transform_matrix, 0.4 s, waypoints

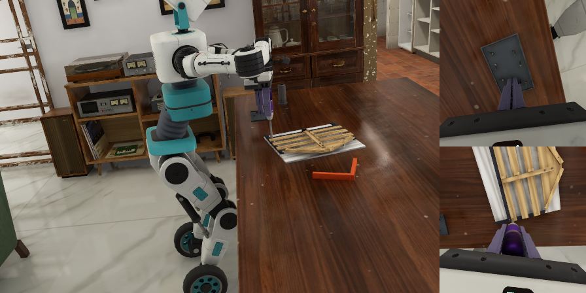R 332 -240 139, 0 -1 -100, -39 -92 1, 35. L 411 162 15, 0 0 -100, -90 43 0, 2. Base. Camera -128 -1794 663, 14 92 -37, 97 -20 -13
right matrix: 0.920 -0.392 0.001 0.332 -0.392 -0.920 -0.007 -0.240 0.004 0.006 -1.000 0.139; gripper: 0.035
left matrix: -0.425 -0.905 0.003 0.411 -0.905 0.425 -0.001 0.162 -0.001 -0.003 -1.000 0.015; gripper: 0.002
base: 0.000 0.000 0.000

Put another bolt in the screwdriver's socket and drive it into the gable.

right matrix: 0.920 -0.393 0.001 0.332 -0.393 -0.920 -0.002 -0.240 0.002 0.002 -1.000 0.135; gripper: 0.000
left matrix: -0.425 -0.905 0.002 0.411 -0.905 0.425 0.000 0.162 -0.001 -0.002 -1.000 0.018; gripper: 0.000
